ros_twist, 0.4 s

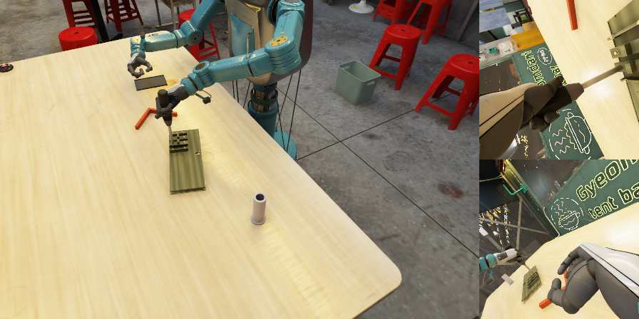R 571 -80 130, -33 92 -20, 94 33 -4, 4, tips 18 33 106, 18 60 108, 6 44 74. L 649 335 181, 64 65 -41, -70 71 2, 0, tips 66 -96 78, 21 -31 71, 5 -29 59. Base. Camera 839 1181 833, -36 -61 -71, -87 50 1

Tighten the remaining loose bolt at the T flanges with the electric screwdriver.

right_twist: {linear: {x: 0.000, y: 0.000, z: 0.000}, angular: {x: 0.00, y: 0.00, z: 0.00}}
right_gripper: {position: 0.004}
right_thumb: {thumb_x: 0.000, thumb_y: 0.000, thumb_z: 0.000}
right_index: {index_x: 0.000, index_y: 0.000, index_z: 0.000}
right_middle: {middle_x: 0.000, middle_y: 0.000, middle_z: 0.000}
left_twist: {linear: {x: 0.001, y: 0.002, z: -0.002}, angular: {x: 0.00, y: 0.00, z: 0.00}}
left_gripper: {position: 0.000}
left_thumb: {thumb_x: 0.000, thumb_y: 0.000, thumb_z: 0.000}
left_index: {index_x: 0.000, index_y: 0.000, index_z: 0.000}
left_middle: {middle_x: 0.000, middle_y: 0.000, middle_z: 0.000}
cmd_vel: {linear: {x: 0.000, y: 0.000}, angular: {z: 0.000}}
